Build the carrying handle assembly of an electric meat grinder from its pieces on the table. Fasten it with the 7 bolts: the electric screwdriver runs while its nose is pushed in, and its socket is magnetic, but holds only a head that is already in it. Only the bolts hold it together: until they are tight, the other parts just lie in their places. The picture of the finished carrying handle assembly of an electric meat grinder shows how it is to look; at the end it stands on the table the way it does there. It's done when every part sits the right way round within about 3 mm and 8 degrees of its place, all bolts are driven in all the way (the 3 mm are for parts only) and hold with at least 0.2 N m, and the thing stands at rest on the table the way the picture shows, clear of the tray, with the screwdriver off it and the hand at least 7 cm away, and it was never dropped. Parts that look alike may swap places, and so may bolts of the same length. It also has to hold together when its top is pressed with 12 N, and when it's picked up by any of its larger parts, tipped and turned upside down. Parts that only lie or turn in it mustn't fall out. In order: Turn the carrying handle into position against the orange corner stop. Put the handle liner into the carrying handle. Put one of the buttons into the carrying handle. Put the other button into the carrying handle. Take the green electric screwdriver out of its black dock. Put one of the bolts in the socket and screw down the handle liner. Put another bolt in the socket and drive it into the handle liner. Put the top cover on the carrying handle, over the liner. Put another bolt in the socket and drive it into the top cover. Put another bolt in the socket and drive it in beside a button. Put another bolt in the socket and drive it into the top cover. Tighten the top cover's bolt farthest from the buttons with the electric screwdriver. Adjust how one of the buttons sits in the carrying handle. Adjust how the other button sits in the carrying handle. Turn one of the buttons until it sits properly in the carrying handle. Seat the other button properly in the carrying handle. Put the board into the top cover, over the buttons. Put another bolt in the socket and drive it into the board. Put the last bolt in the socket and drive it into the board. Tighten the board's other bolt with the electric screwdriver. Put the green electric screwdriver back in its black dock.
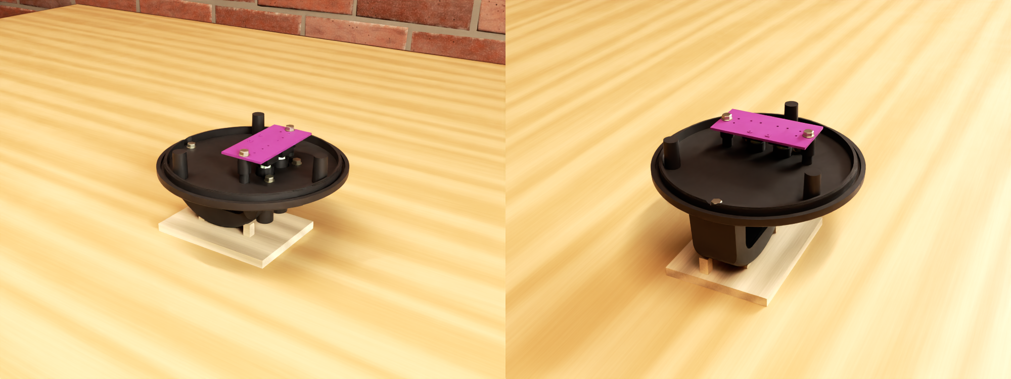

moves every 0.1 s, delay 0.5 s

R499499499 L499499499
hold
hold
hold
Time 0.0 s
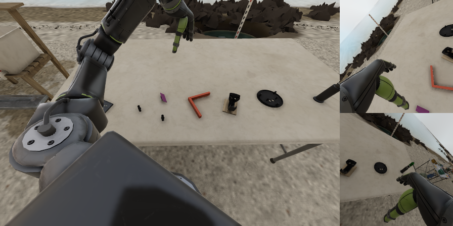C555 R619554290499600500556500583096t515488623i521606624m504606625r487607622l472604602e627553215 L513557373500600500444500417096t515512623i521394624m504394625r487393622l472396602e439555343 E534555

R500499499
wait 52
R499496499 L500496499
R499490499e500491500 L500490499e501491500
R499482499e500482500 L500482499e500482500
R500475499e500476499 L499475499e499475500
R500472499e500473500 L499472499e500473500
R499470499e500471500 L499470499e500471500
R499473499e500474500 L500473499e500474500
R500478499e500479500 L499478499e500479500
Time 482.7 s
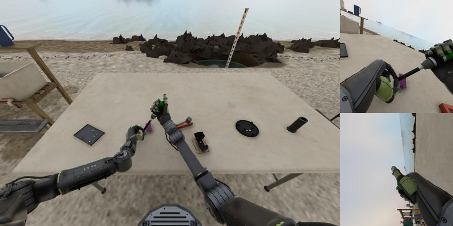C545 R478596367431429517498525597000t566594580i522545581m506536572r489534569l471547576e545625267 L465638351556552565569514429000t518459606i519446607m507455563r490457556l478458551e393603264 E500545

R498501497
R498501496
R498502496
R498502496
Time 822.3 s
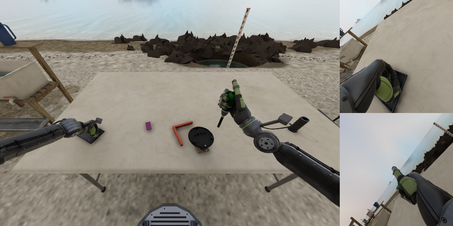C544 R542567345407481532535483592000t565595580i522545580m505535569r489533567l471547575e622587248 L392644355507600503538500408000t518460606i519447607m506455563r490457556l478458551e370563267 E500545

L498498499500463500500e512507522
L498499499500461501500
L498499499500461501500
L498500498499461500500
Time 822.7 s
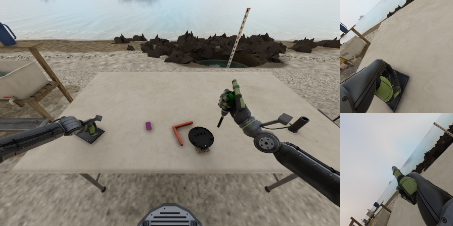C544 R542567345407481532535483592000t565595580i522545580m505535569r489533567l471547575e622587248 L392640355507600503550500414000t518460606i519447607m506455563r490457556l478458551e371564268 E500545

L497499498499461500500
L498499499499461500500e522507526
L498499499500461500500
L498499499500461501500
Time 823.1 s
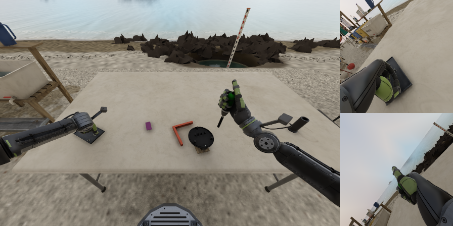C545 R544569343407481531535483592000t565595580i522545580m505535569r489533567l471547575e625589246 L393642353504600506588500453000t518460606i519447607m506455563r490457556l478458551e379569275 E500545

L498500499499462501500
L498500499500463500500
L498501498500467500500
L498502498500475500500
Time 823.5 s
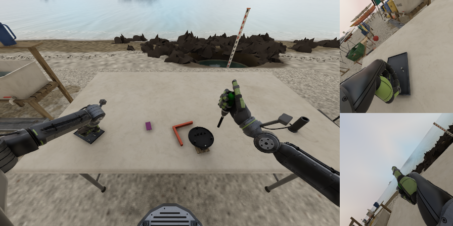C544 R542567345407481532535483592000t565595580i522545580m505535569r489533567l471547575e622587247 L389640355500600507600499509000t518460606i519447607m506455563r490457556l478458551e386571288 E500545

L499504499500486500500
L499505499500495500500
L499504500
L500502500
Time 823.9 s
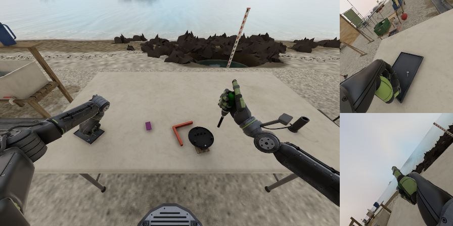C544 R542567345407481532535483592000t565595580i522545580m505535569r489533567l471547575e622587247 L388640355496600506579500561000t518460606i519447607m506455563r490457556l478458551e396575296 E500545

hold
L500499499
hold
hold
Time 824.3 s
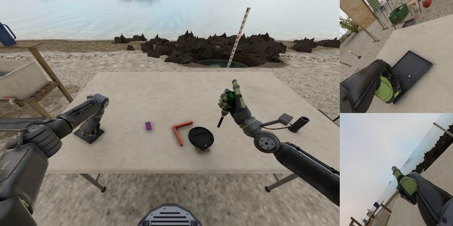C544 R542567345407481532535483592000t565595580i522545580m505535569r489533567l471547575e622587247 L387643354495600504567500574000t518460606i519447607m506455563r490457556l478458551e400576298 E500545

Lt500496498
Lt500498499i500502499
Lt500501500i500499500
Lt500503500i500497500
Lt500505501i499495500
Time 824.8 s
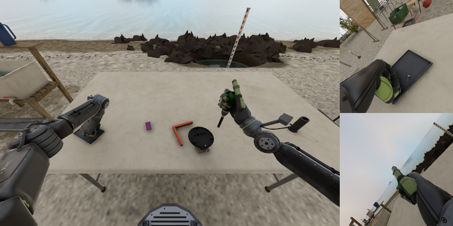C544 R542567345407481532535483592000t565595580i522545580m505535569r489533567l471547575e622587247 L388643355495600504567500574000t518460606i519447607m506455563r490457556l478458551e400576298 E500545

Lt500504500i499495500m500501503r500501502l500501501
Lt500503500m500501506r500504503l501502505
Lt500502500r500501505l500501504
Lm500500506r500501504l501502504
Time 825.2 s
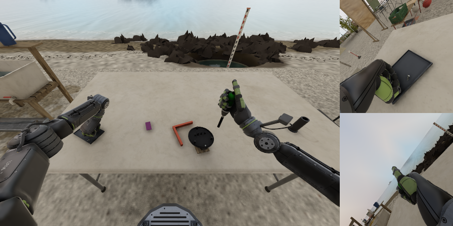C544 R542567345407481532535483592000t565595580i522545580m505535569r489533567l471547575e622587247 L388643355495600504567500574000t518461606i519446607m506455563r490457556l478458551e400576298 E500545

Li500499500m500500505r500499505l500501504
Lm500500505l501501504
Lm500500502r500499503l500500503
Lm500500502r500500502
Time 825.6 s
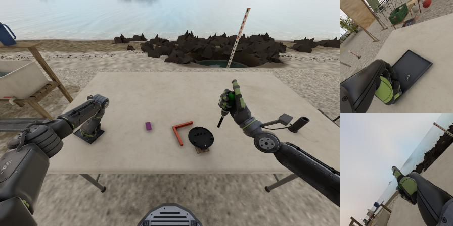C544 R542567345407481532535483592000t565595580i522545580m505535569r489533567l471547575e622587247 L388643355495600504567500574001t518465606i518441607m506457568r490460559l478460554e400576298 E500545

Ll500500501
Lr500501501
Lr500501501
hold
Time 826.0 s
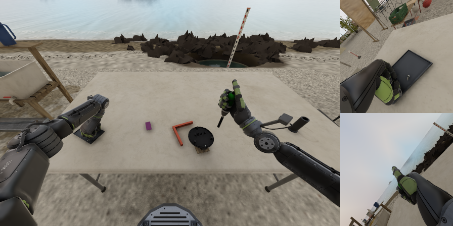C544 R542567345407481532535483592000t565595580i522545580m505535569r489533567l471547575e622587247 L388643355495600504567500574002t518466606i518440607m506457573r490459565l479461559e400576298 E500545

L500498499
L500496499
L500493499500502500500e497494500
L500491499500506500500
L499492500501513500500
L499494499501522500500
L499495499501528501500
L498496500501531501500
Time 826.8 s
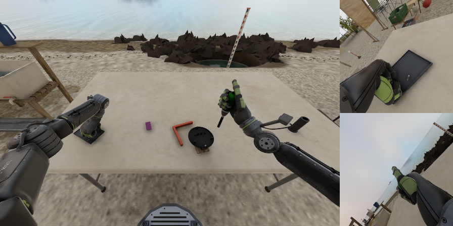C544 R542567345407481532535483592000t565595580i522545580m505535569r489533567l471547575e622587247 L388642355495600504568500574002t518466606i518440607m506457574r490460566l479461560e399575298 E500545

L498496500501531500500
L499496500501531500500e479490481
L499496501501532500500
L499496501501532500500
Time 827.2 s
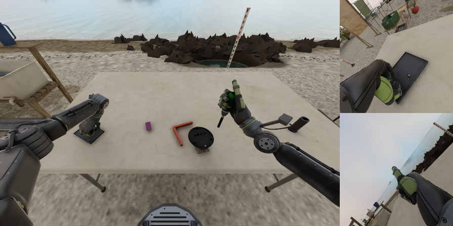C545 R544569343407481531534483592000t565595580i522545580m505535569r489533567l471547575e625589246 L390641353496600506583500555002t518466606i518440607m506457574r490460566l479461560e394575291 E500545

L498497500501531500500
L498496500502531499500
L498496500502531499500
L499496500501531499500
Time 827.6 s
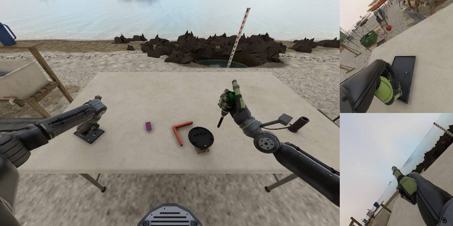C545 R544569343407481531534483592000t565595580i522545580m505535569r489533567l471547575e625589246 L389640353499600509599500511002t518466606i518440607m506457574r490460566l479461560e385571283 E500545

L499496501501532499500e487488479
L499496501501532499500
L499495501501531499500
L499496500501531499500
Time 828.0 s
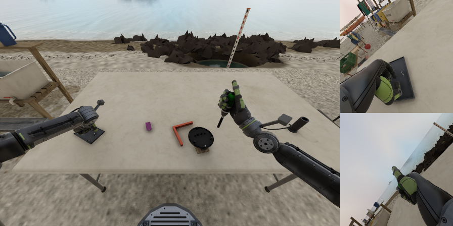C545 R544569343407481531534483592000t565595580i522545580m505535569r489533567l471547575e625589246 L389639354504599510594500465002t518466606i518440607m506457574r490460566l479461560e377568272 E500545

L498496501501531498500
L498496501501531498500
L498496501501530499500
L498495501501527499500
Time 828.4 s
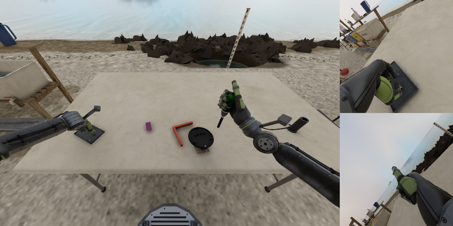C545 R544570343407481531534483592000t565595580i522545580m505535569r489533567l471547575e625589246 L389638355509599507567499426002t518466606i518440607m506457574r490460566l479461560e373565264 E500545

L498496501500526499500
L499496501500526499500
L500497501500527499500
L501497501500528499500
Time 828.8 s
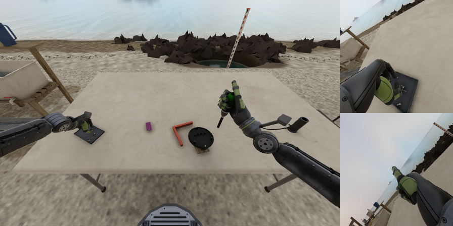C545 R544570343407481531535483592000t565595580i522545580m505535569r489533567l471547575e625589246 L388638355514599503527499404002t518466606i518440607m506457574r490460566l479461560e371562260 E500545

L501496501500530499500
L501496501501530499500
L500499501500528499500
L500502500500522500500
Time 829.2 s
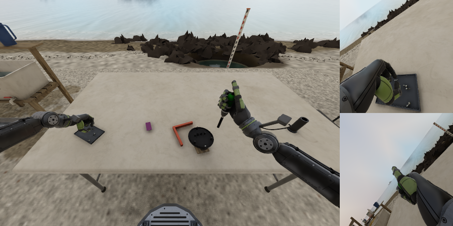C545 R544570343407481531535483592000t565595580i522545580m505535569r489533567l471547575e625589246 L387636356515599497488499401002t518466606i518440607m506457574r490460566l479461560e372564263 E500545

L501503499500514500500
L501503498500507500500
hold
L500499499
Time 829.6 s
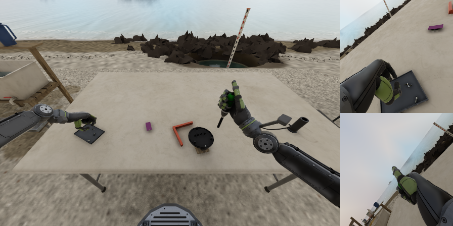C545 R544570343407481531535483592000t565595580i522545580m505535569r489533567l471547575e625589246 L387635356515599491448500415002t518466606i518440607m506457574r490460566l479461560e378569272 E500545

hold
hold
hold
hold
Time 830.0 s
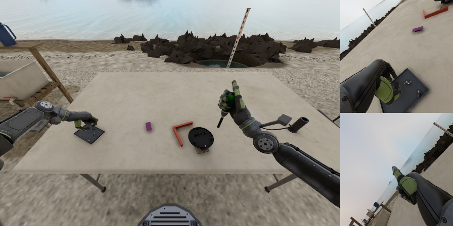C545 R544570343407481531535483592000t565595580i522545580m505535569r489532567l471547575e625589246 L387637356513598488433500426002t518466606i518440607m506457574r490460566l479461560e381571276 E500545

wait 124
L501500499500502500500
L503503497500507500500e503500506
L505507495500512500500
L506512492500517500500
L506513493500518500500
L504514495500512500500
